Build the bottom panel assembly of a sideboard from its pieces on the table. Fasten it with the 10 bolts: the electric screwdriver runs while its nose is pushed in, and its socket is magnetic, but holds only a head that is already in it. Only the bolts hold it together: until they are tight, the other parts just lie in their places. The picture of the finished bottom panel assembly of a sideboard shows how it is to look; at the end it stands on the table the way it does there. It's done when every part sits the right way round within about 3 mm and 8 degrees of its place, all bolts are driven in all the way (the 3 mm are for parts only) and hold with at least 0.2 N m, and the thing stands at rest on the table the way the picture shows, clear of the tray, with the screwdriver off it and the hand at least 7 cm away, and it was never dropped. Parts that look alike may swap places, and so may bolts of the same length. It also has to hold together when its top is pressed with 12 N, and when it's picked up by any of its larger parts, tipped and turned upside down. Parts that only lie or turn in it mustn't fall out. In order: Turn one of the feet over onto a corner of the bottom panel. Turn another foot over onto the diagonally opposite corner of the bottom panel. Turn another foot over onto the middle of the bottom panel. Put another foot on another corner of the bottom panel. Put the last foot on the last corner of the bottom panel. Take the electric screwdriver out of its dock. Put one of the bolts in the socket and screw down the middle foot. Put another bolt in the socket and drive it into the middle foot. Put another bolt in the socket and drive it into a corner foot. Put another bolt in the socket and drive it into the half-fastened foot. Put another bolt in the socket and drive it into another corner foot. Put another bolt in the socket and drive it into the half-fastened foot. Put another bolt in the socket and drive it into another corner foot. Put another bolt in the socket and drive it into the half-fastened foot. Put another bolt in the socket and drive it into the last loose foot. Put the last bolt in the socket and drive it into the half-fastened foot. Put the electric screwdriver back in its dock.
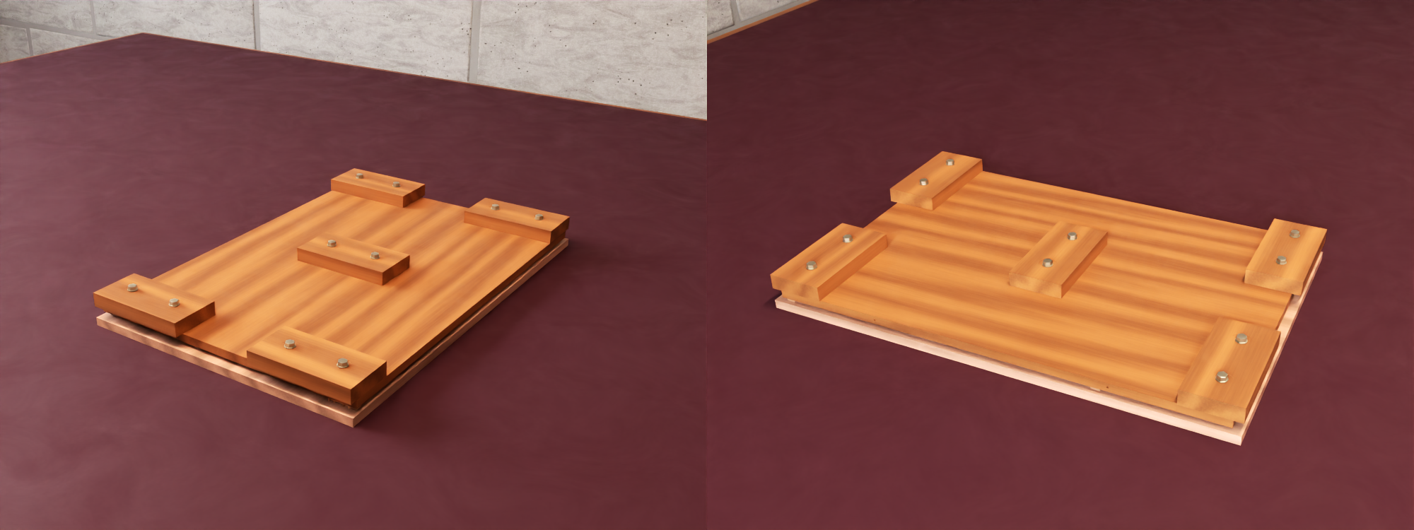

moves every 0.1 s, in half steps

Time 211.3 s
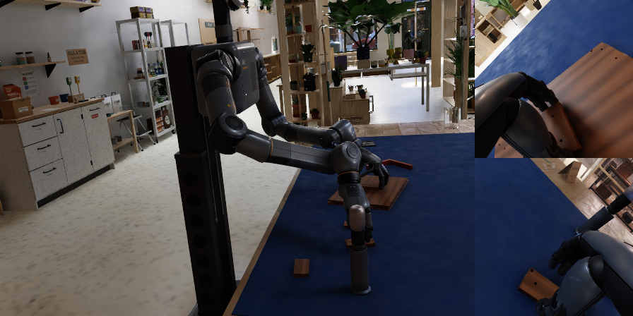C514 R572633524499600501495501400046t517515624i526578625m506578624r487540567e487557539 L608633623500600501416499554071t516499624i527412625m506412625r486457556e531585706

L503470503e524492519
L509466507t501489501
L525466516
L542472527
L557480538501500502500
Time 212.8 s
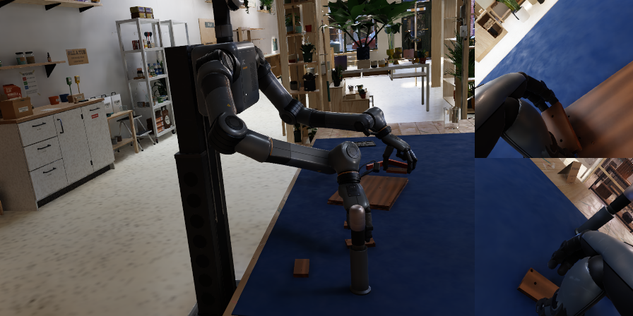C514 R571633524499600501495501400046t517515624i526578625m506578624r487540567e487557539 L642630646497600502416496554071t516500624i527412625m506412625r486457556e552575713

L499510498
L499504498
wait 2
L500500500
hold
Lt502489501
hold
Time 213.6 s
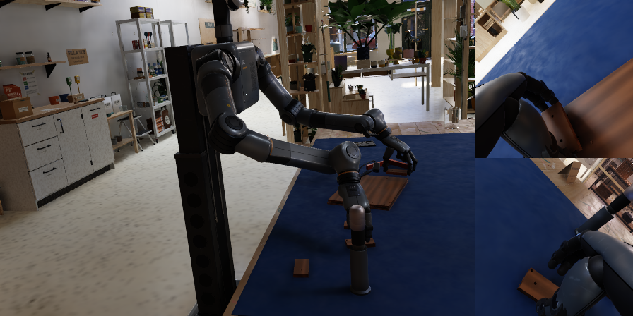C514 R571633524499600501495501400046t517515624i526578625m506578624r487540567e487557539 L642631646497600503416496554071t517500624i527412625m506412625r486457556e552575712

hold
hold
Lt500488501
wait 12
Li500506500
Lt500489501i500506500
Li500506500
hold
hold
Lt500488500
hold
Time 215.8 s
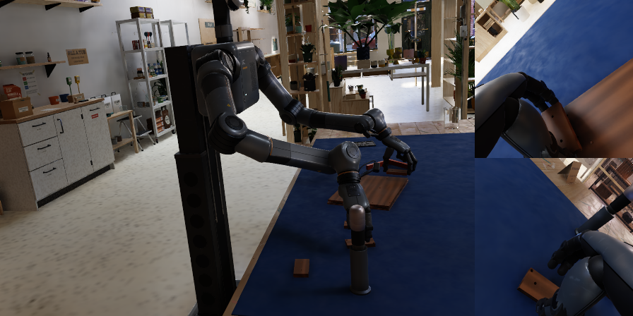C514 R571633524499600501495501400046t517515624i526578625m506578624r487540567e487557539 L642631646497600503416496554071t517500624i527412625m506412625r486457556e552575712

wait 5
Lt501489501
hold
hold
Li500505500
hold
hold
hold
hold
Lt502488501
hold
hold
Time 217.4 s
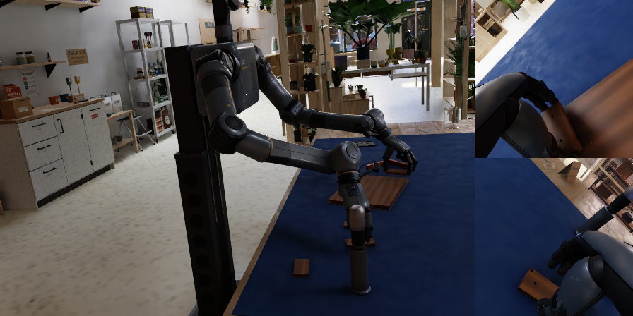C514 R571633524499600501495501400046t517515624i526578625m506578624r487540567e487557539 L642631646497600503416496554071t517500624i527412625m506412625r486457556e552575712

Lt500489501
Li500506500
hold
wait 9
L499500498
Lt501488501
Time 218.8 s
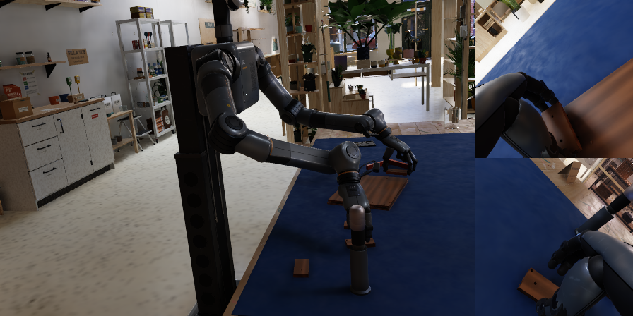C514 R571633524499600501495501400046t517515624i526578625m506578624r487540567e487557539 L642631646497600503416496554071t517500624i527412625m506412625r486457556e552575712

L499502496i500505500
L498502494498500501500
L497504493
L495506493497500499500
L495506493
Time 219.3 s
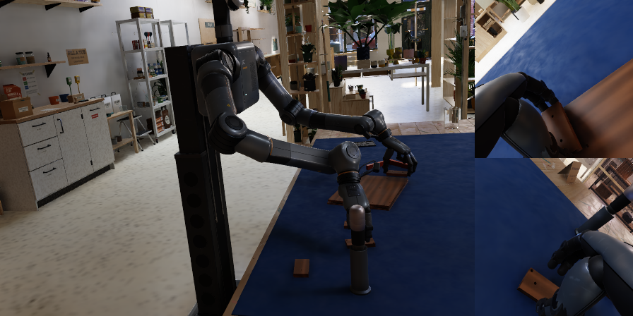C514 R571633524499600501495501400046t517515624i526578625m506578624r487540567e487557539 L642632644497600501416497554071t517500624i527412625m506412625r486457556e551575711

L496506495
L496506495
L497506497
L497506499
L499506498
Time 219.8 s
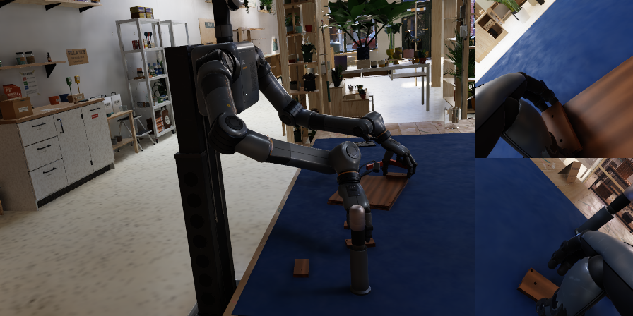C514 R571633524499600501495501400046t517515624i526578625m506578624r487540567e487557539 L641633643497600501416497554071t517500624i527412625m506412625r486457556e551576711

hold
L500504500
L500504500
L499504498
L499504498i500506500
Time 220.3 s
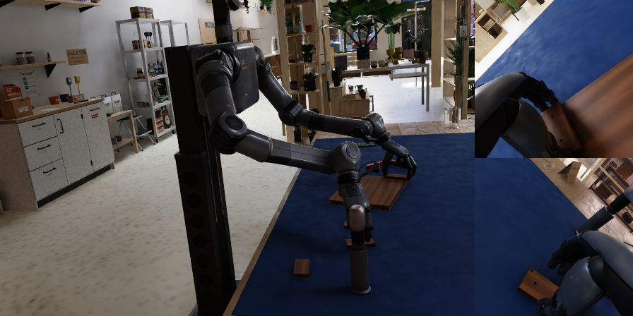C514 R571633524499600501495501400046t517515624i526578625m506578624r487540567e487557539 L641634643497600501416497554071t517500624i527412625m506412625r486457556e551576710

Li500506500
hold
L501502502
L500500500
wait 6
Li500505500
hold
Lt500489500i500505500
Lt500495500i500503500m500502500
Lt500501500i500500501m500499500
Li500499500
Lt500501500i500498500m500498500
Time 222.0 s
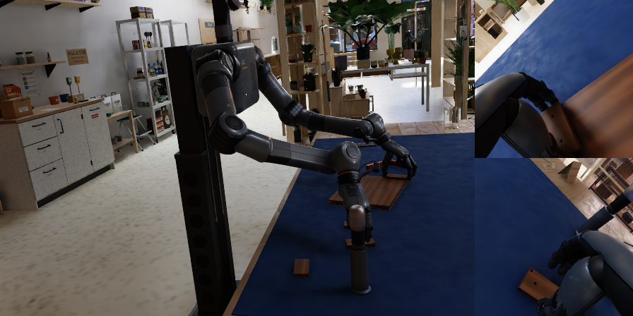C514 R571633524499600501495501400046t517515624i526578625m506578624r487540567e487557539 L641635643497600501416497554074t517502624i527411625m506411625r486457556e551576710

Lt500502500i500498499m500498500
Lt500503500i500496500m500496500
Lt500506500i501490500m500490500r500502504
Lt500504500r500503506
L501500502t500501500r500502507
Lr500501506
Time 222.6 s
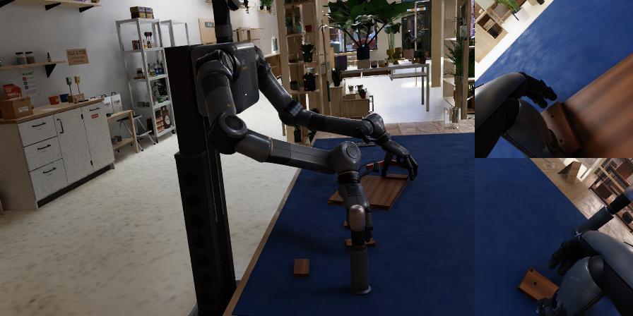C514 R571633524499600501495501400046t517515624i526578625m506578624r487540567e487557539 L641635643497600501416497554090t516507623i528400625m506401625r487459562e551576710

Lr500500505
hold
hold
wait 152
R500502500
hold
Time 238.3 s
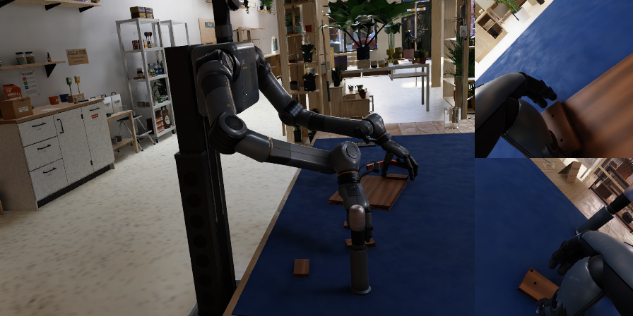C514 R571633524499600501495501400046t517515624i526578625m506578624r487540567e487557539 L641635643497600501416497554090t517506624i528400625m506400625r487459567e551576710

R499504503
R498506501
R496510501
R496510501
R496508501
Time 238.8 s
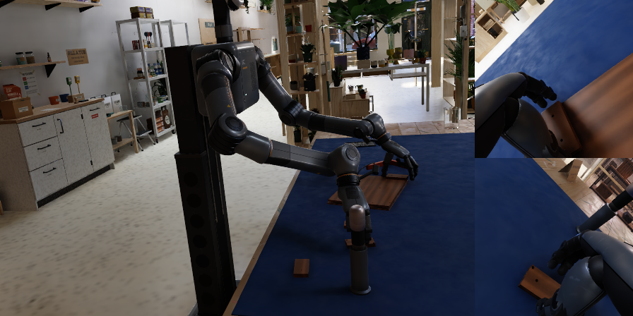C514 R571635524499600501495501400046t517515624i526578625m506578624r487540567e487558540 L641635643497600501416497554090t517506624i528400625m506400625r487459567e551576710

R498508501
R499508503
R499510503
R501510502
R500510500
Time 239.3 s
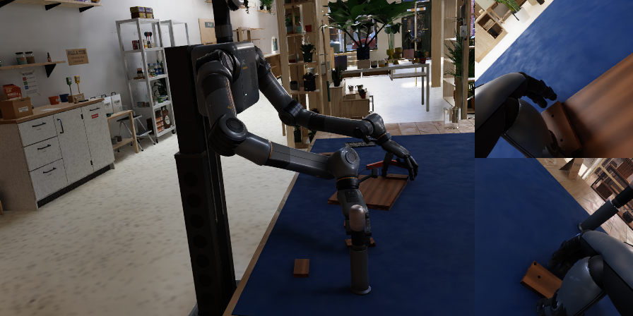C514 R571637525499600501495501400046t517515624i526578625m506578624r487540567e487559540 L641635643497600501416497554090t517506624i528400625m506400625r487459567e551576710

R501510497
R499510498
R500508500
R500500500
Ri500501500
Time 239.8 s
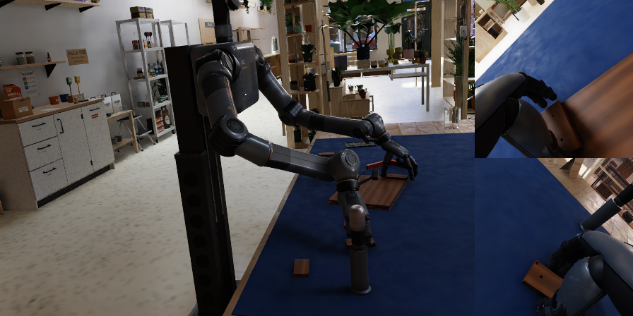C514 R571638524499600501495501400046t517515624i526578625m506578624r487540567e487559541 L641635643497600501416497554090t517506624i528400625m506400625r487459567e551576710

R500500500
hold
hold
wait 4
Rt500505500i500495500m500496500
hold
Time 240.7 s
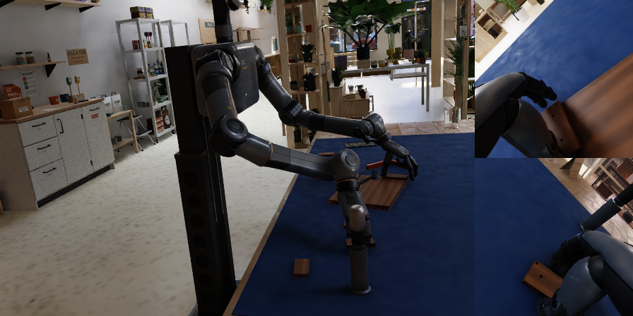C514 R571638524499600501495501400043t517517624i526576625m506577624r487540567e487559541 L641635643497600501416497554090t517506624i528400625m506400625r487459567e551576710

Rt500505500m500496500
Rt500504500i500495500m500496500
Rt500504500m500496500
R500502500t500504500i500495500m500496500
Rt500499500i500501500m500496500
Rt500503499i500499500m500499500
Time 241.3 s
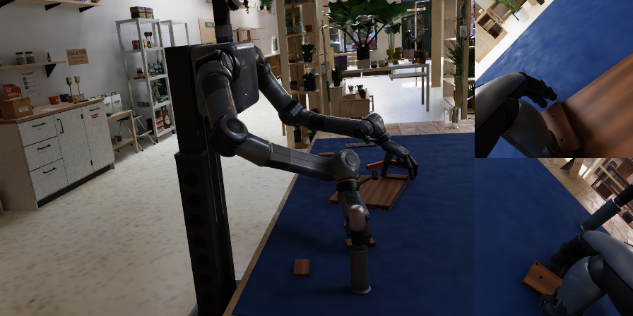C514 R571638524499600501495501400034t517520624i526572625m506571625r487540567e487559541 L641635643497600501416497554090t517506624i528400625m506400625r487459567e551576710

Rt500508498i500497499m500498499r500500498
Rt501512498i500494499m500497499r500500497
hold
Rm500495499r500500497
Rr500500497
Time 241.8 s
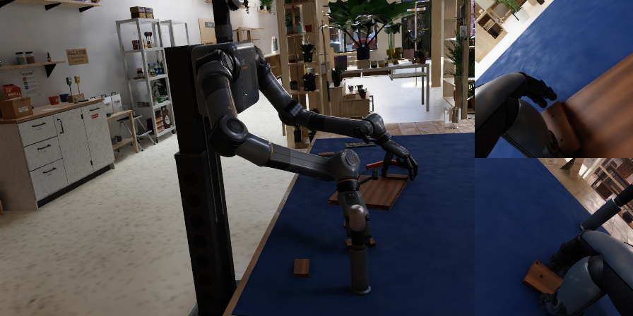C514 R571638524499600501495501400032t517523623i526572625m506572625r487540563e487559541 L641635643497600501416497554090t517506624i528400625m506400625r487459567e551576710

hold
R499502503500502500500r500500497
hold
R500502500r500500497
Rr500501497
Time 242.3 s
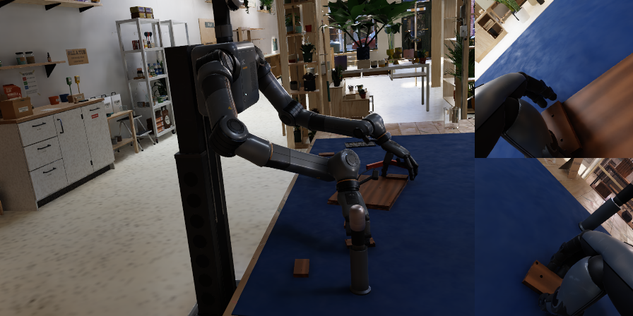C514 R571638524499600500494500400032t517522623i526571625m506571625r487540559e487559541 L641635643497600501416497554090t517506624i528400625m506400625r487459567e551576710

hold
Re477570562
Rr500501499
hold
Rr500501499
